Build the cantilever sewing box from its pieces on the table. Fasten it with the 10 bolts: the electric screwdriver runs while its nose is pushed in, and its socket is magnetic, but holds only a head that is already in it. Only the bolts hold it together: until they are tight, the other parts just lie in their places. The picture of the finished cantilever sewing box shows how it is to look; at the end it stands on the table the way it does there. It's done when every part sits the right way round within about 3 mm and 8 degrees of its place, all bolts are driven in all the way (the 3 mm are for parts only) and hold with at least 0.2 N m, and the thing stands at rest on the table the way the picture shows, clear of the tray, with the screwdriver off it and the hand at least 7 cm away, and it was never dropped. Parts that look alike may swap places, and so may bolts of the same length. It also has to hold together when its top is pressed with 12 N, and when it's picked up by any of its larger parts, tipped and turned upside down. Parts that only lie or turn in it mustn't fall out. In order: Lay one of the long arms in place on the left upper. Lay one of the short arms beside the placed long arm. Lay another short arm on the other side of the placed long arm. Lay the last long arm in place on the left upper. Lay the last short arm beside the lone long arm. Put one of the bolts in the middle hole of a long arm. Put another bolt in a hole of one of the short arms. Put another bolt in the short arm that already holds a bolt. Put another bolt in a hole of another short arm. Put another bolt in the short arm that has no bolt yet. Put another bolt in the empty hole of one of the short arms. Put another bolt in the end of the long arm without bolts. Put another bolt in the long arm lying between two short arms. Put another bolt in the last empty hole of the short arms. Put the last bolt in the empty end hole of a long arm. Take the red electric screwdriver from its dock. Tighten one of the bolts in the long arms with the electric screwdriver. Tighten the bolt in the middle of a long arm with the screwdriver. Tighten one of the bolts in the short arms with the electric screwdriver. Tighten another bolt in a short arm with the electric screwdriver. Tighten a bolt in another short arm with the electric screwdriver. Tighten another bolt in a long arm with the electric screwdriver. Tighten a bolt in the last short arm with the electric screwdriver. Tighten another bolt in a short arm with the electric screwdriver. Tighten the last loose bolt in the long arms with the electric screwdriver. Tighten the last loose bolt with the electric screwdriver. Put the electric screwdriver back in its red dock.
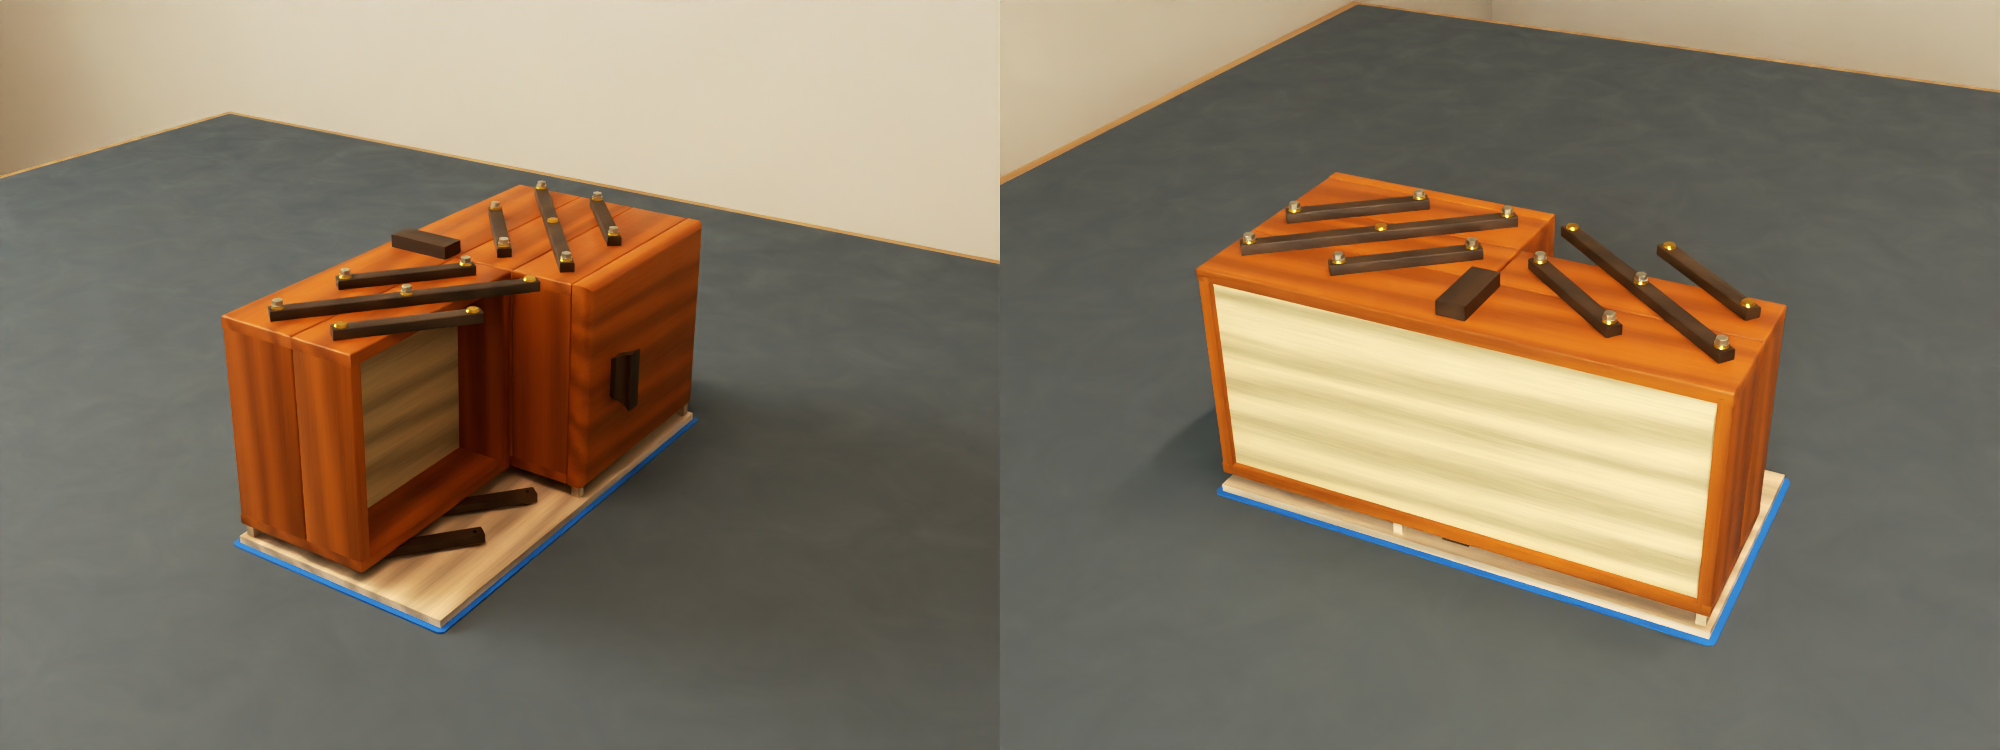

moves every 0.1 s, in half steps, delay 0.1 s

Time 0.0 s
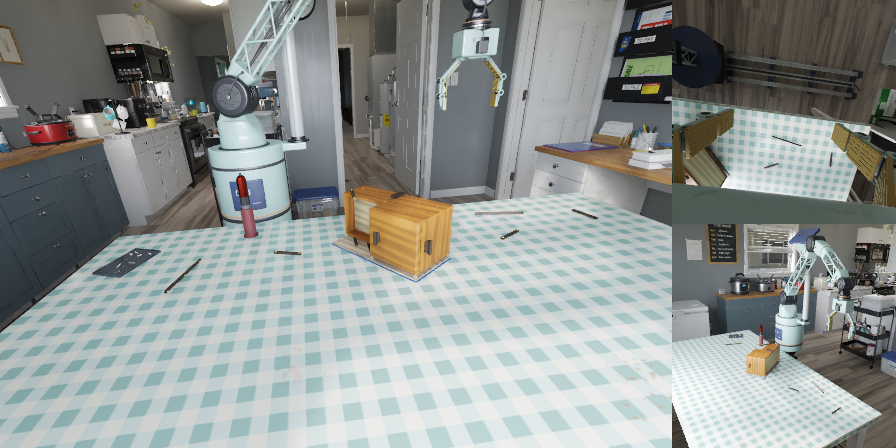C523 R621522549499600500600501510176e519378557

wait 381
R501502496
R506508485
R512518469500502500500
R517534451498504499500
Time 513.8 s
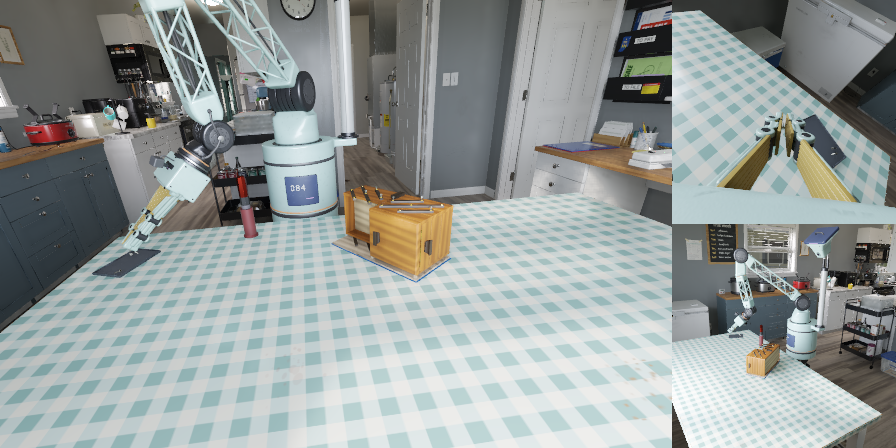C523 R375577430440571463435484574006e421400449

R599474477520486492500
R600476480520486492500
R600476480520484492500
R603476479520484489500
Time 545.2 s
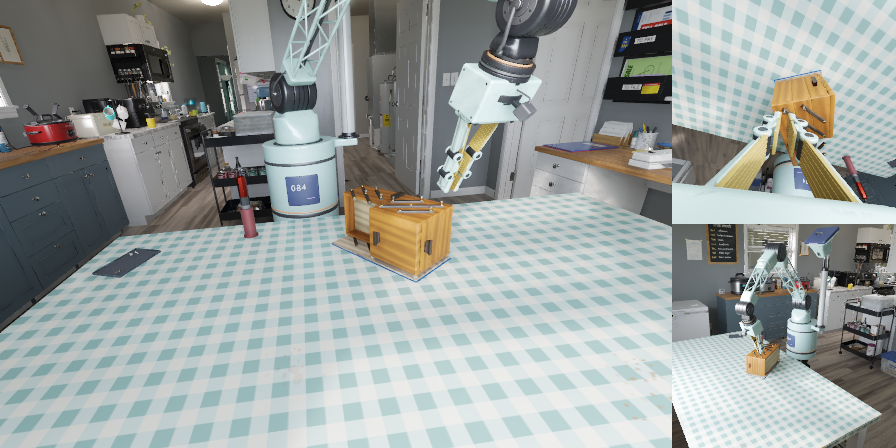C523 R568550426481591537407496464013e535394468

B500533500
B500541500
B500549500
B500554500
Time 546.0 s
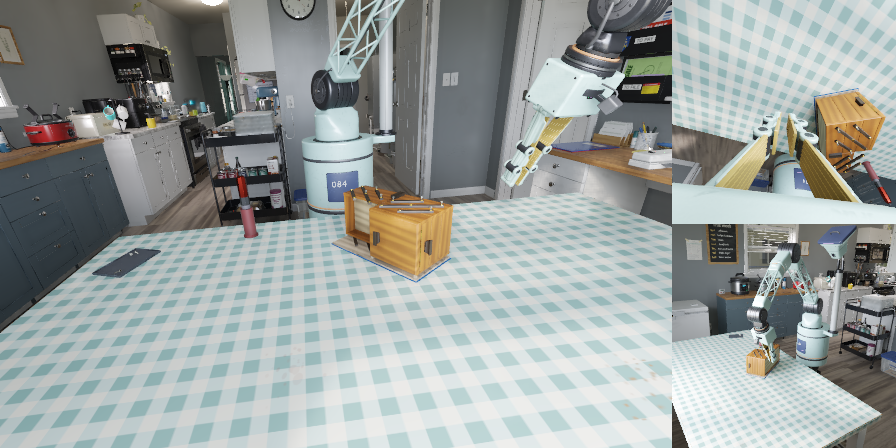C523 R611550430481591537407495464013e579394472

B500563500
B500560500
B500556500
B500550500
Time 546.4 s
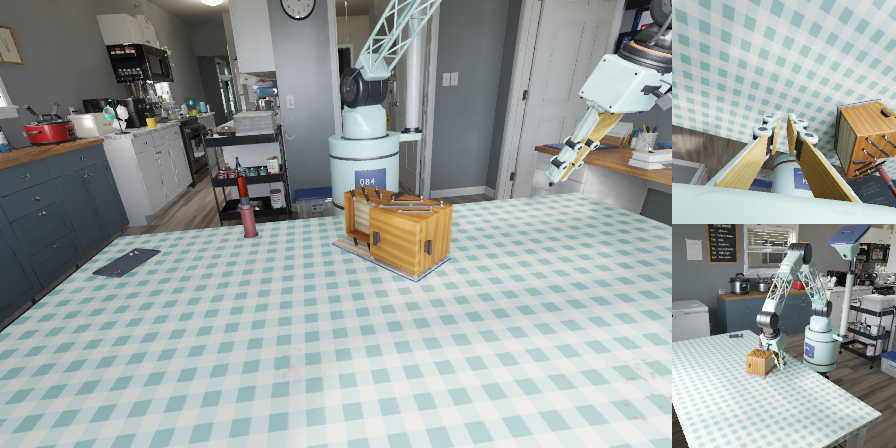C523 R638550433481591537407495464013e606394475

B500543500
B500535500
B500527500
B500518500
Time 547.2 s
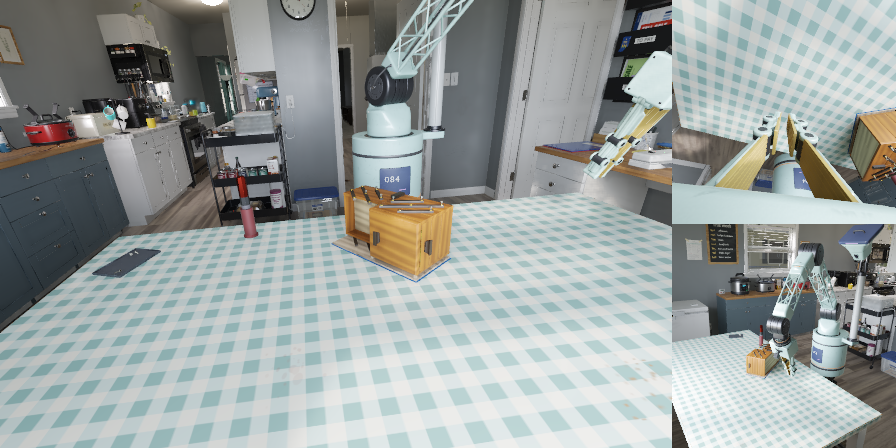C523 R656550434481591537407495464013e624394476

hold
hold
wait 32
R496500499500502500500
R484500498502508501500
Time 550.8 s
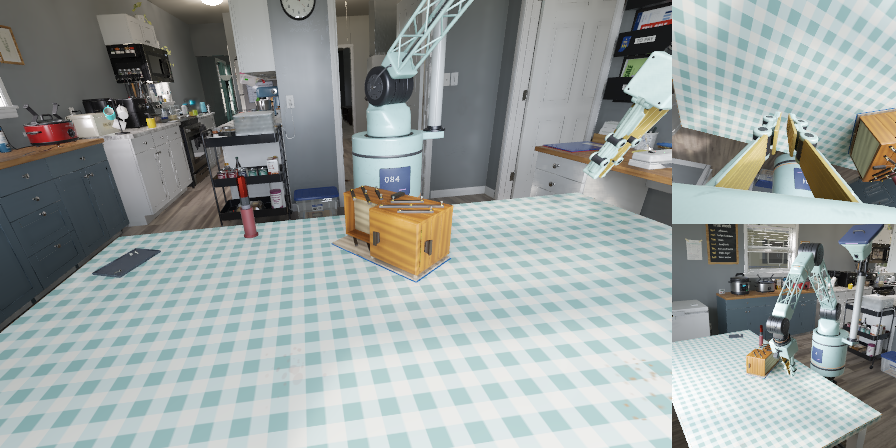C523 R656550434481591538407495464013e624394476

R463500496503518500500
R437500495506534499500
R419498494509546501500
R413498492510554500500
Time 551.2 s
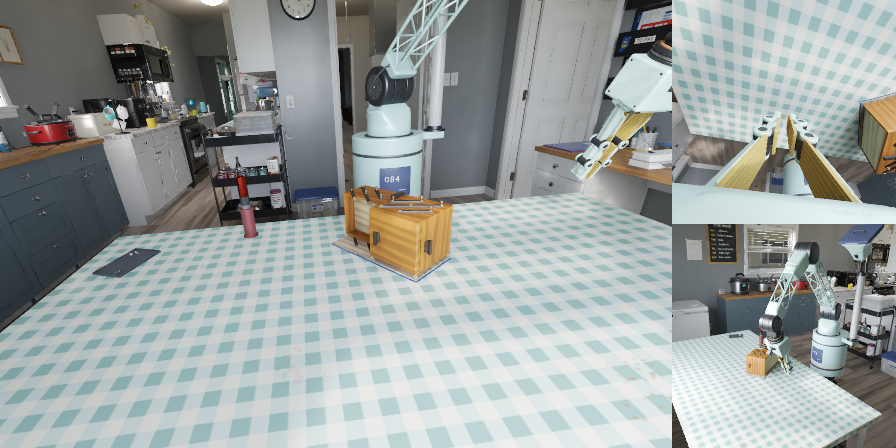C523 R644550433490589544401495487013e613393471

R413500495512558501500
R412498497513560502500
R416500495513560502500
R415500496513560502500
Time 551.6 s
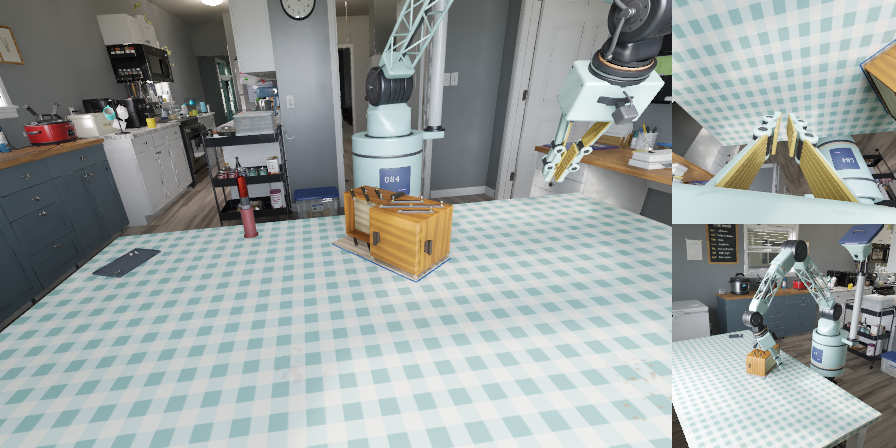C523 R625550432511585552405494531013e592391464

R416500495515560503500
R419500494518558503500
R417498496518558503500
R417498496518558503500
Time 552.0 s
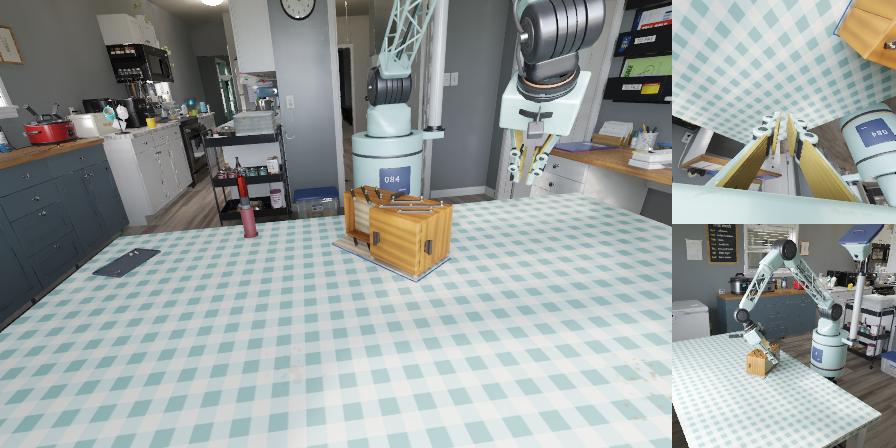C523 R605550430537578550433484573013e569390460

R419498497519558501500
R420502495519556501500
R419502497519556501500
R419502497519556501500
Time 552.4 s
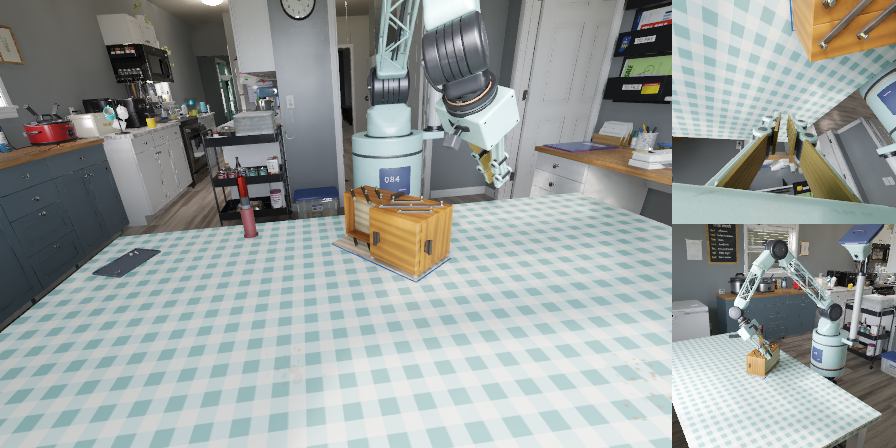C523 R589550429555572542466474590013e547390459

R419502497522556501500
R419502497523556499500
R419502497521556498500
R419500497521554498500
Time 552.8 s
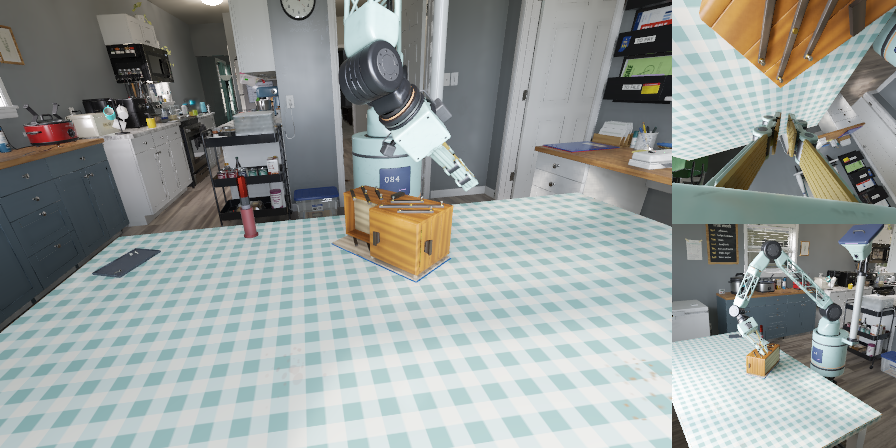C523 R569550428572565523511456589013e525391462

R419500497524554497500
R417500496523556494500
R416498497523556494500
R415498496525554493500
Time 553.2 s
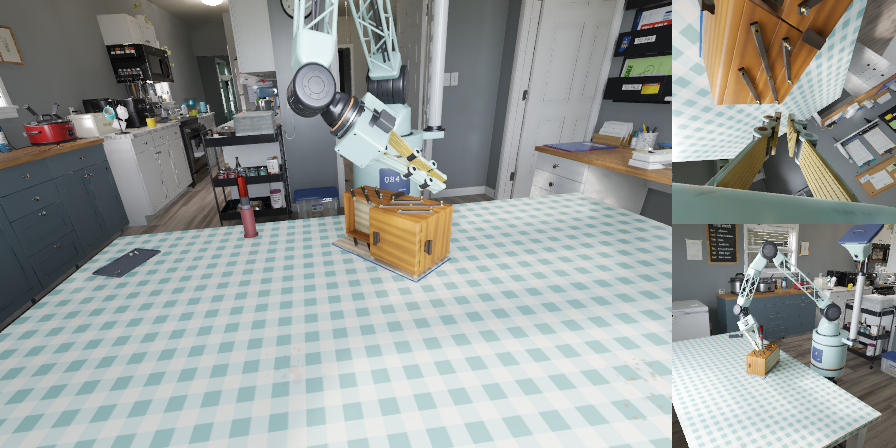C523 R550550427581559501543440567013e505392468

R416500495523554492500
R413502498523554492500
R414500501524554490497
R412502499525554488500
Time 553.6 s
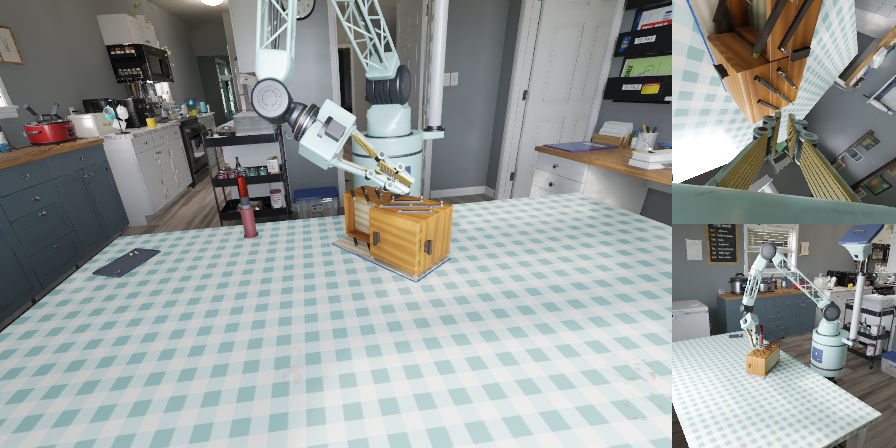C523 R533550426581555481558427538013e487393477

R411502498524554487500
R408502499522554486500
R405502499522554486500
R403504498523554485500
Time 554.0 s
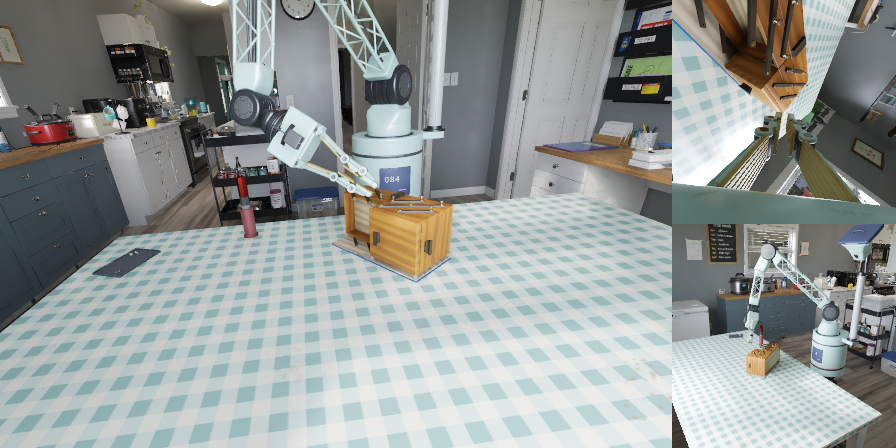C523 R512551426575551458556417499010e472394487

R403502498522554483500
R399504497520554482500
R398504499518554481500
R395504500518554481500
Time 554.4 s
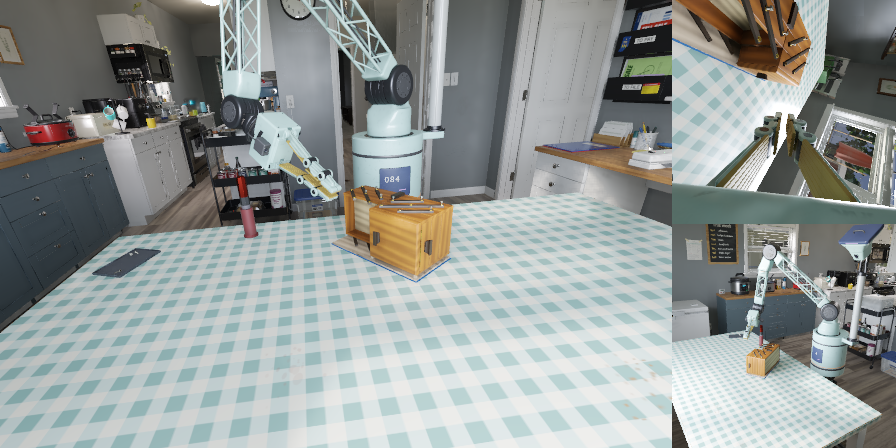C523 R490552426561549438535413466010e460395498

R395504500517554480500
R394502498515554479500
R394504498512552479500
R395504500512550479500
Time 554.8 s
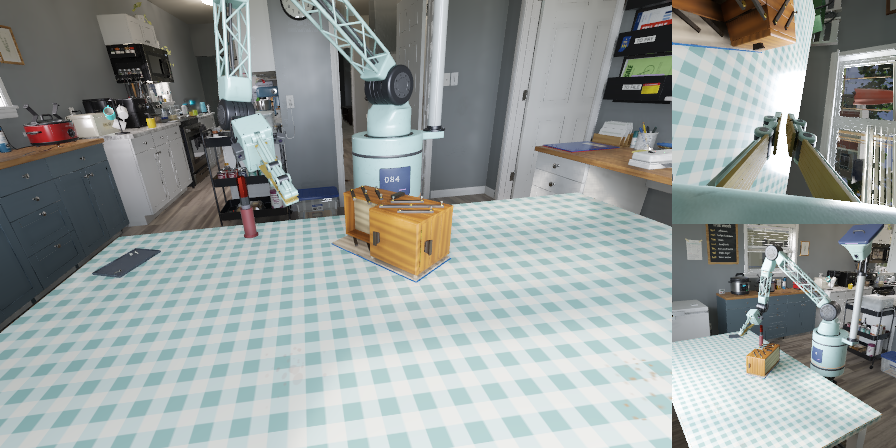C523 R466552426542548423502415447010e452397507

R395506500511550478500
R392506500508550479500
R392506500507550480500
R394506501505550479500
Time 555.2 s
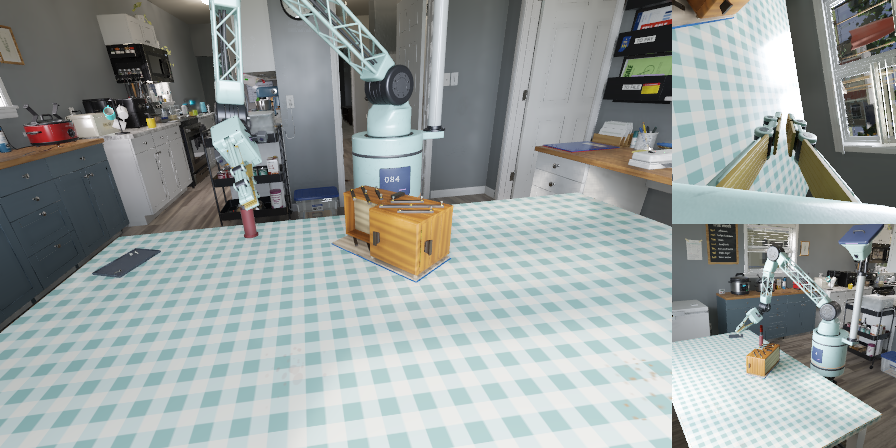C523 R439554426519548415463423448010e447398513

R397508501503548478500
R396510502503548478500
R396510502501546478500
R394508504498546479500
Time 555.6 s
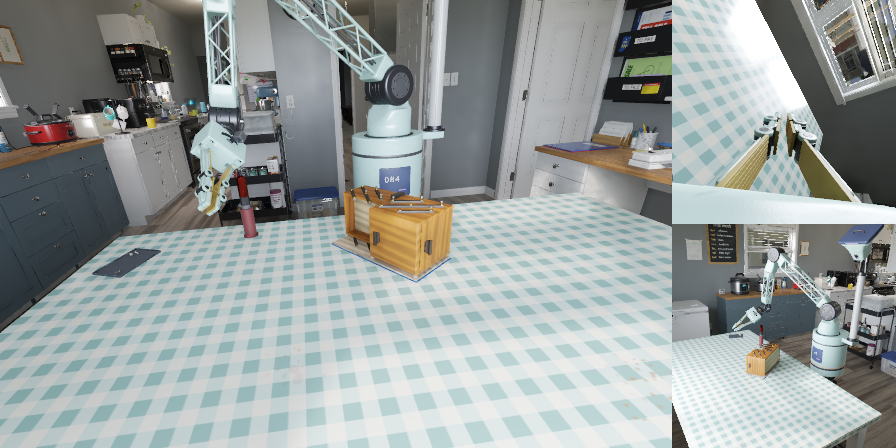C523 R416556427500547412434434465010e442401516

R393512506498546479500
R395512507495546479500
R395514507493546478500
R397514508493546478500
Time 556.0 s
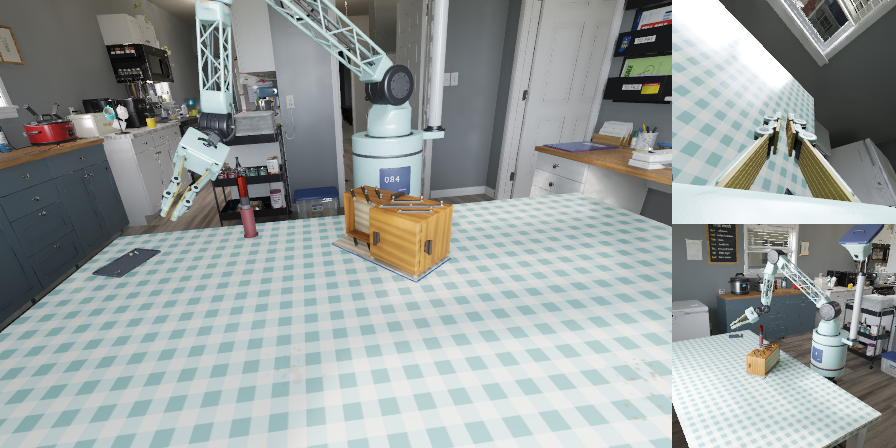C523 R395559429483546413417446488010e437406518

R398514509492546480500
R399520512489544480500
R398524513489544480500
R401528519488544479500
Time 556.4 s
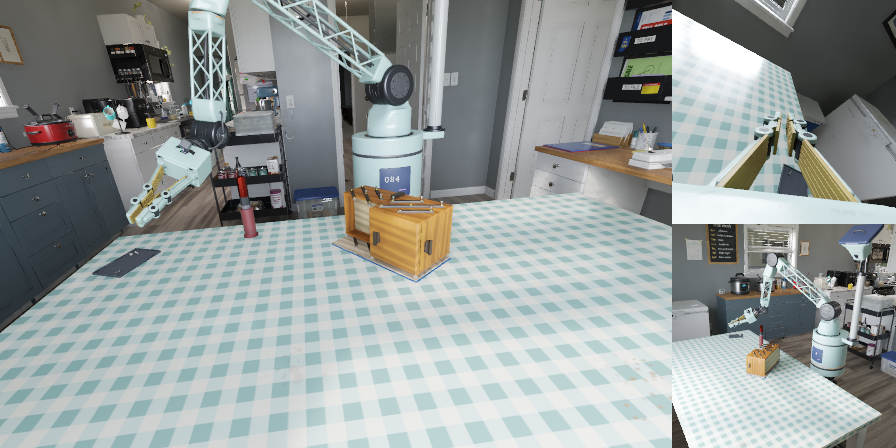C523 R370564433463545419409465522010e432412518

R408536523486544478500
R414548528486544478500
R434564532487544476500
R461580531490542476500
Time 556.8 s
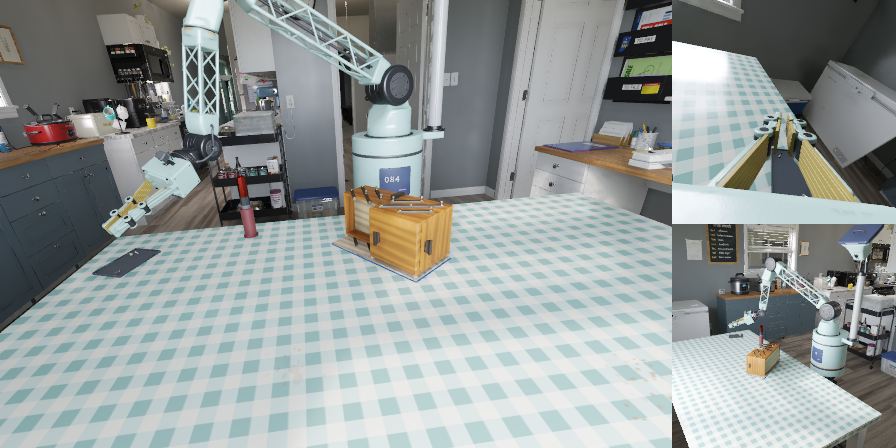C523 R353576440449545427415487551010e426423517

R485590528493536475500
R500588517495528479500
R504570508498518486500
R506546499500510493500
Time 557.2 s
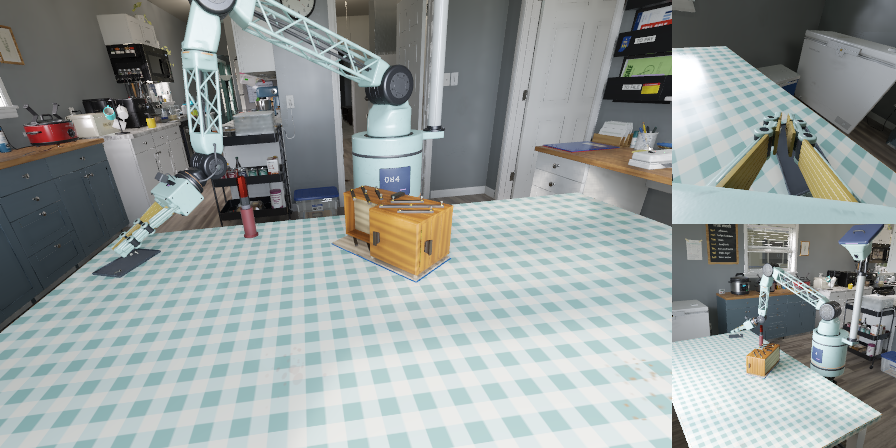C523 R352592444444549433424500565010e422435512

R504526498
hold
hold
hold
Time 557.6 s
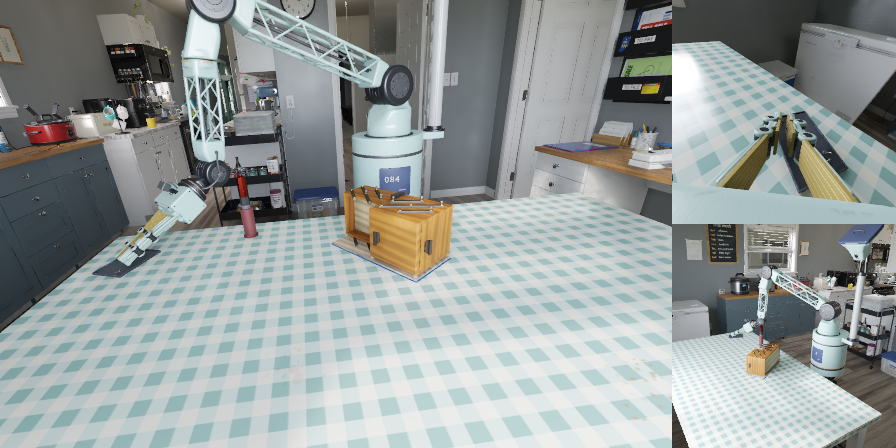C523 R353595444443550435425501566010e422437510

hold
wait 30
R500502497
R496502495502500501500
R494504491
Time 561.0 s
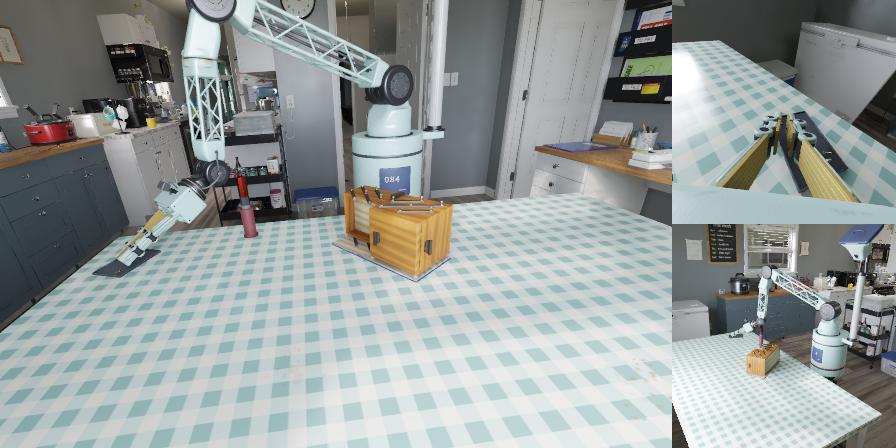C523 R353595444443550435425501566010e422437510

R492506490502500501500
R491508489
R491508489
R492506490
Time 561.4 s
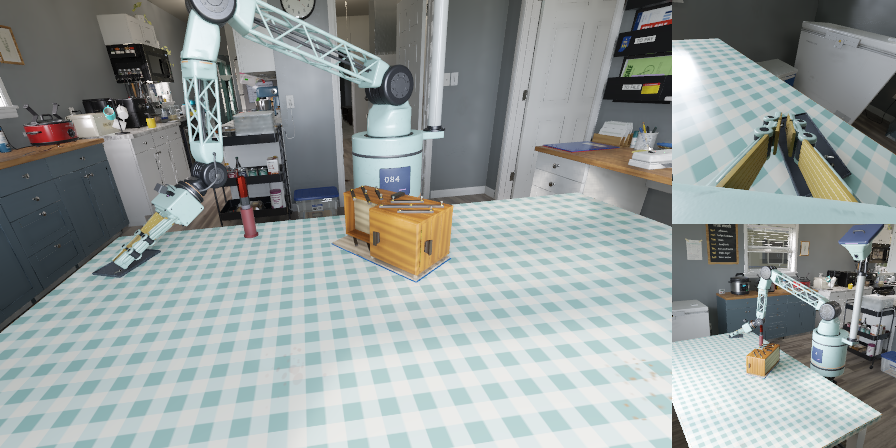C523 R350597441443551435425499566010e422439508

R495506494
R498504496
R498502496
R500504497
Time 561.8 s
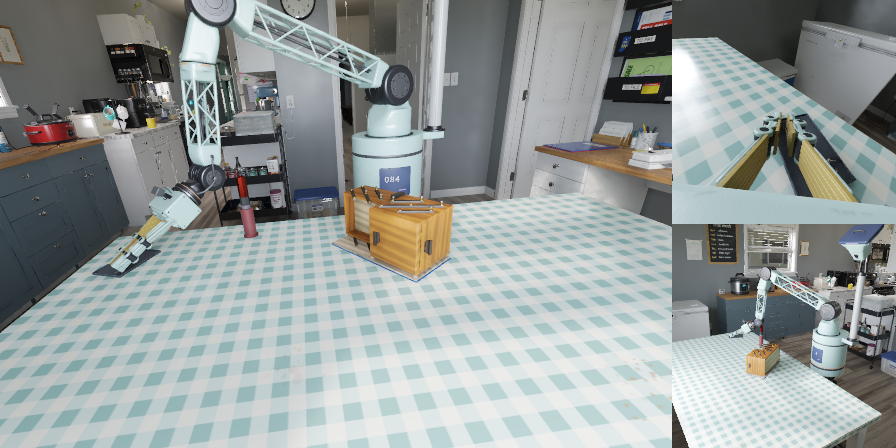C523 R350598440443551435425499566010e422440507

R500506500
hold
hold
R500504500502500501490
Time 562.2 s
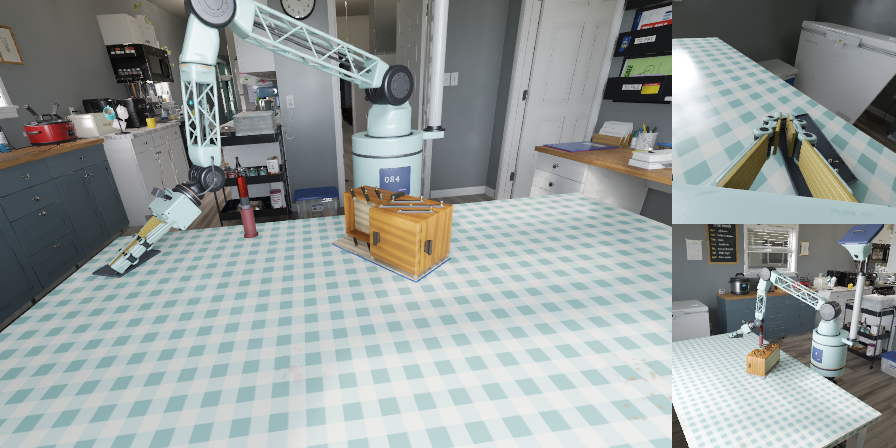C523 R350598440443550435425499566010e421441507

hold
hold
hold
hold
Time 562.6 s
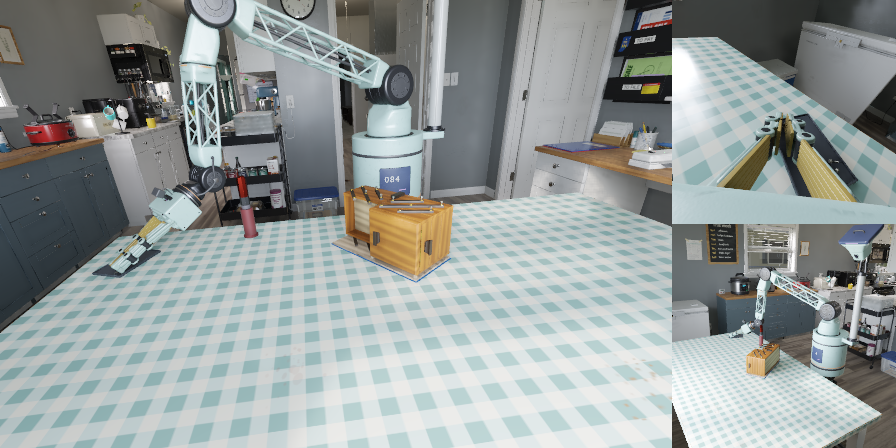C523 R350599440443550435425499566006e422441507

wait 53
R499500502
R499494502
R500480500500502497500
R500466500498502496500
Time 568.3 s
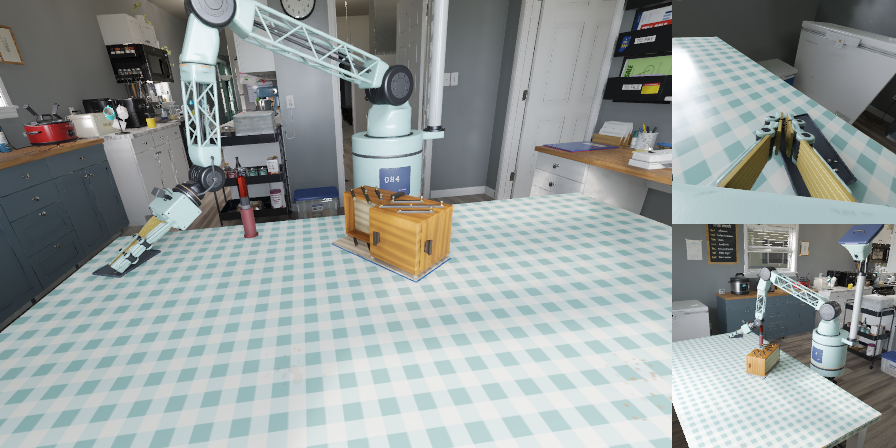C523 R350597440442550436425499566005e422439508

R507450500494504491500
R516436502489508485500
R534424500486512478500
R557424499486512471500
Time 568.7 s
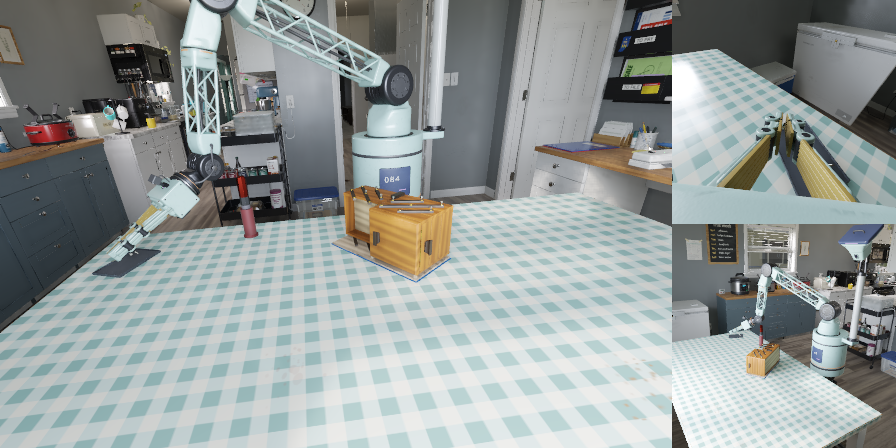C523 R352585440443551435429510570005e428425510

R573430497486512468500
R582438499487512466500
R589450499487512464500
R596458499487512464500
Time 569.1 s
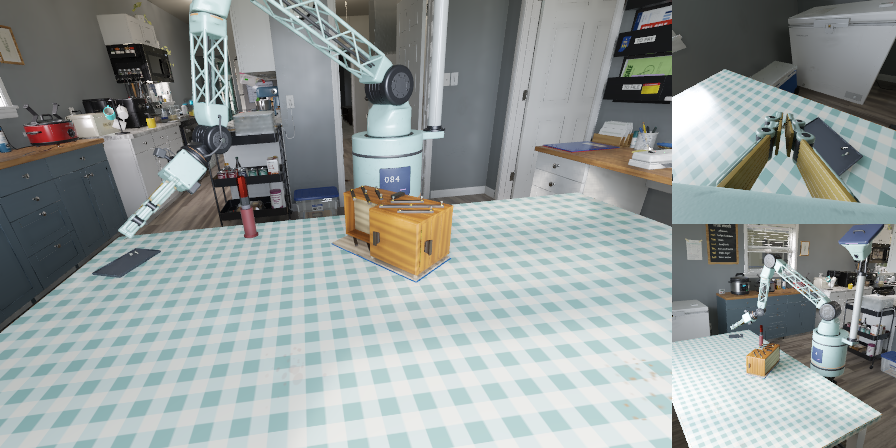C523 R369571440449557435442533575005e440406511

R596464499489512463500
R596468499491514464500
R599474499492514463500
R602478498494512464500
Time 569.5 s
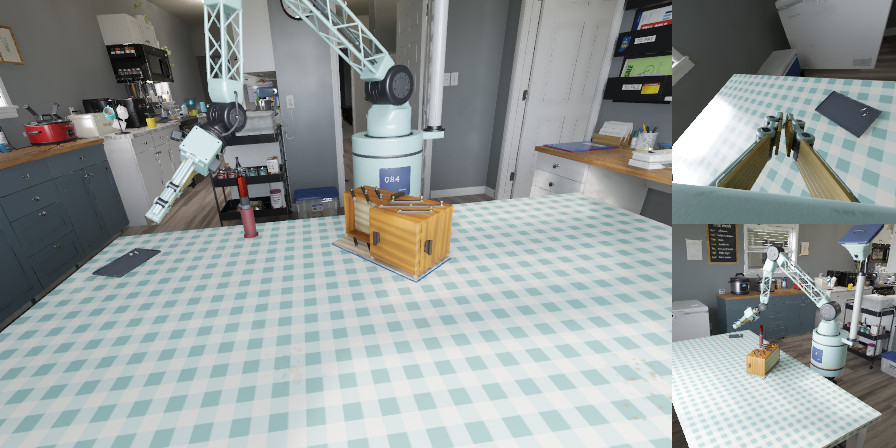C523 R390562440457563436463552577005e453393511

R604482498494512464500
R604482498495514465500
R603486497495514465500
R603486499498514464500
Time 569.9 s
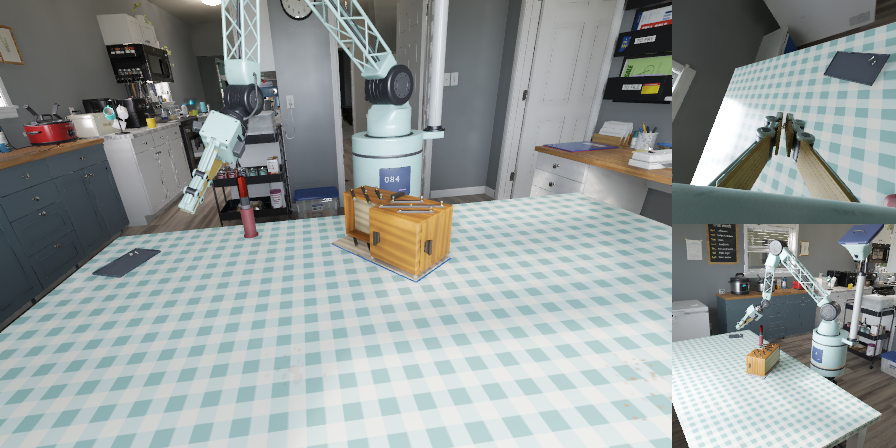C523 R412558440466570437487563577005e465383510

R603490499498514464500
R604490498500514466500
R604492498501512467500
R606490499501512467500
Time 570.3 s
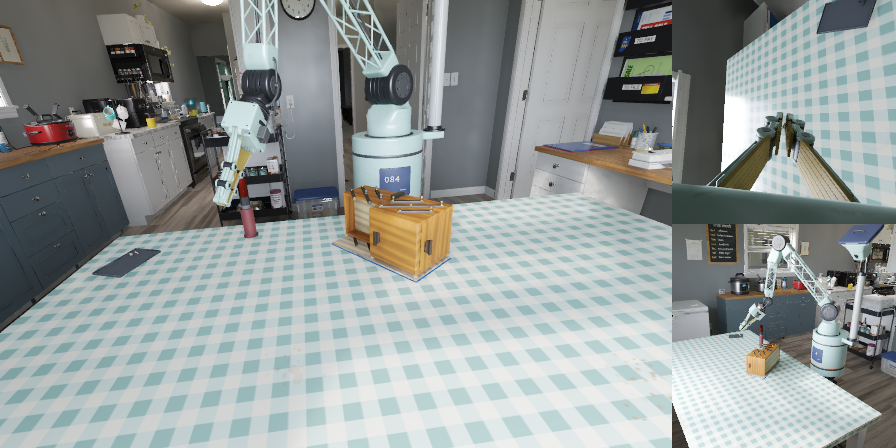C523 R435555440475576440512564576005e477375509

R605492500502514470500
R604494498504514471500
R603496499504514471500
R605496500506514470500
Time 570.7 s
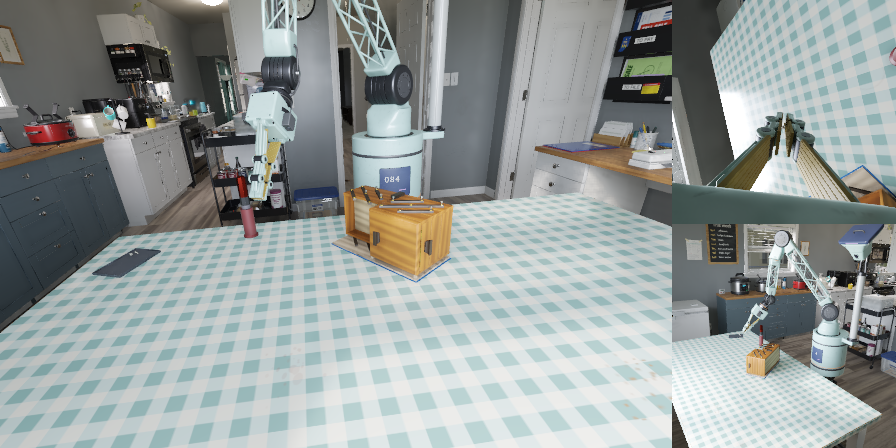C523 R457553440484581443534558574005e490369507

R606498499505512472500
R606500499507512473500
R605500500508512474500
R605502500508512474500
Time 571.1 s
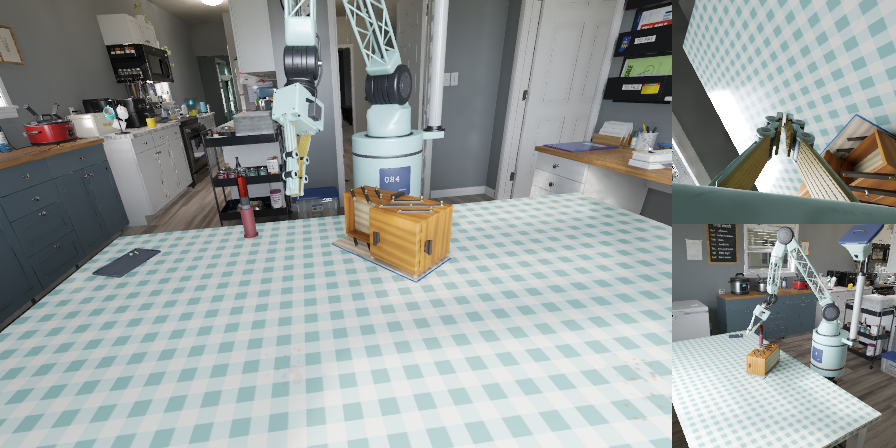C523 R483552440494586449555545570005e503364505

R605502500509512477500
R605502500511512478500
R606504499511512478500
R603506499509512480500
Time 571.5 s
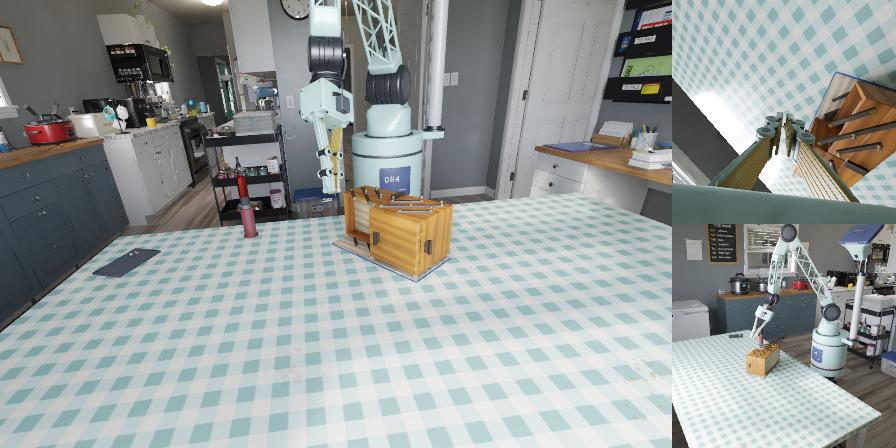C523 R506552440502589455568532566005e516362502

R596512499510508482500
R584514498509504487500
R557520499507500490500
R532526500503498492500
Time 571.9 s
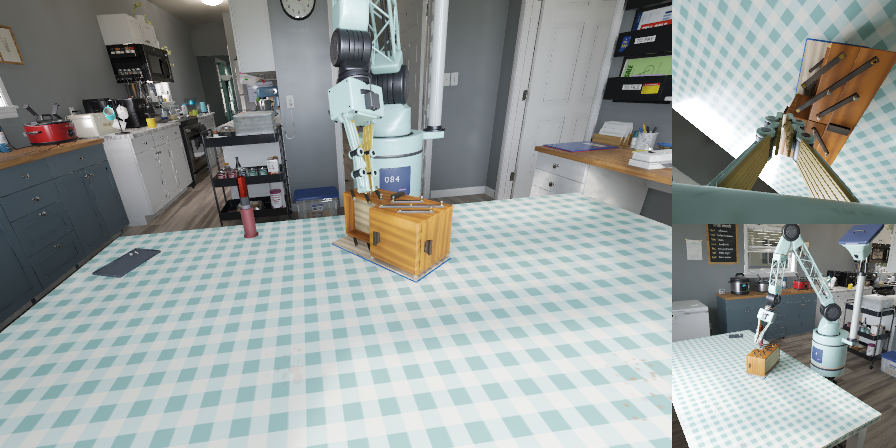C523 R523555440507592461574522564005e526362498

R512526501502498494500
R504518501
R502510501
R500504500
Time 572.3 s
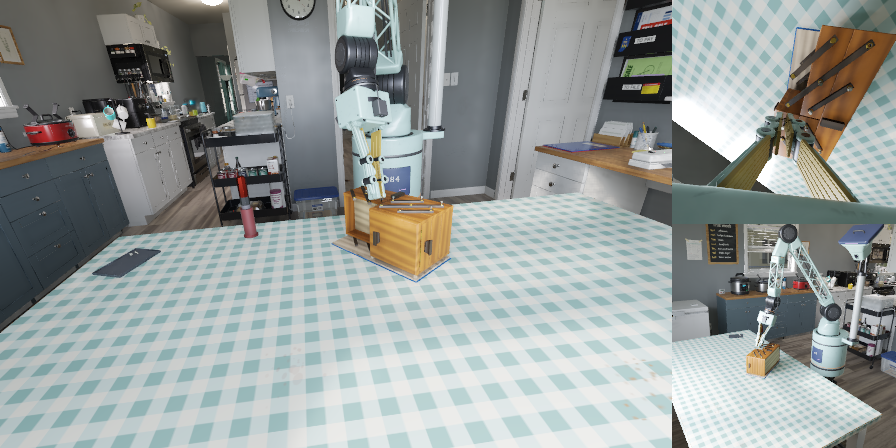C523 R525558440509592462574519565005e524365493

hold
hold
hold
hold
hold
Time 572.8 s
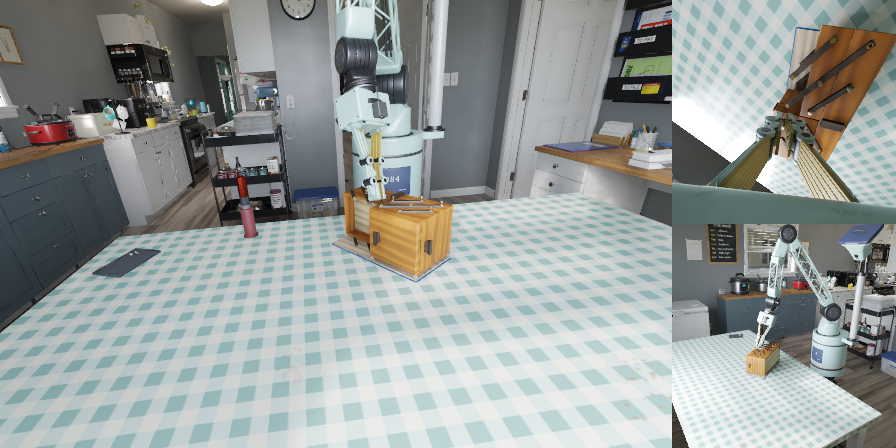C523 R525559440509592462574519565005e524365493

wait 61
R501500498497500500500
hold
hold
hold
